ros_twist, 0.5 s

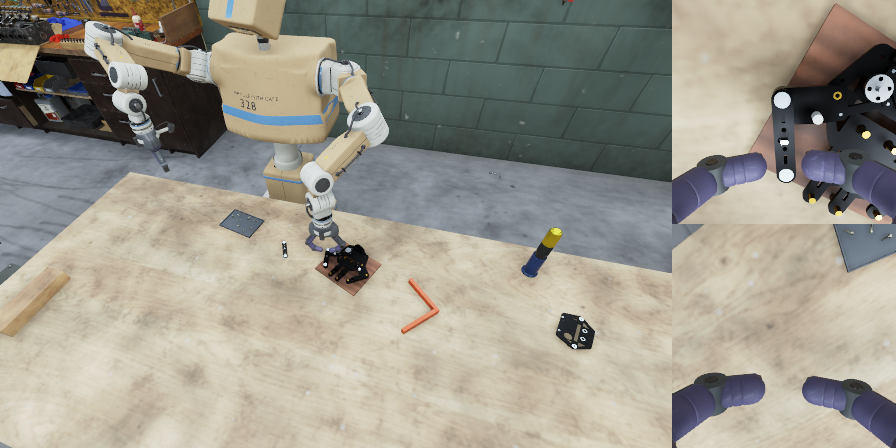R 382 -270 253, 0 0 -100, 58 81 0, 21, tips 0 -19 130, 0 19 131. L 446 320 60, -1 0 -100, -15 99 0, 20, tips 0 19 130, 0 -18 130. Base. Camera 1062 582 916, -64 -23 -73, -29 96 -5

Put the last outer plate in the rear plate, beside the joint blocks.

right_twist: {linear: {x: 0.000, y: 0.000, z: 0.000}, angular: {x: 0.00, y: 0.00, z: 0.00}}
right_gripper: {position: 0.022}
right_thumb: {thumb_x: 0.000, thumb_y: 0.000, thumb_z: 0.000}
right_index: {index_x: 0.000, index_y: 0.000, index_z: 0.000}
left_twist: {linear: {x: -0.001, y: -0.013, z: 0.013}, angular: {x: 0.00, y: 0.00, z: 0.00}}
left_gripper: {position: 0.020}
left_thumb: {thumb_x: 0.000, thumb_y: 0.000, thumb_z: 0.000}
left_index: {index_x: 0.000, index_y: 0.000, index_z: 0.000}
cmd_vel: {linear: {x: 0.000, y: 0.000}, angular: {z: 0.000}}
